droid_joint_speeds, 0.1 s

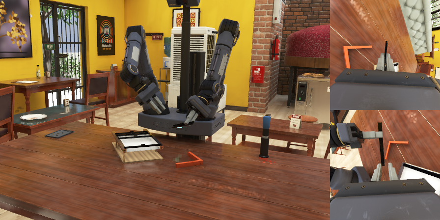R joints -34 41 -19 93 42 61 115, 432 73 235, -21 64 -74, 81 -31 -49, 19. L joints -15 13 -29 139 -38 -22 -110, 440 216 190, 73 -22 -65, 44 -57 69, 4. Torso joints 506. Base. Camera 1742 725 535, -88 -42 -20, -44 90 2

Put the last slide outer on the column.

[0.00, 0.12, 0.09, 0.04, 0.24, -0.20, 0.08, 0.83, -0.15, 0.05, 0.07, 0.02, -0.06, -0.28, -0.30, 1.00, 0.000, 0.000, 0.000, 0.00]
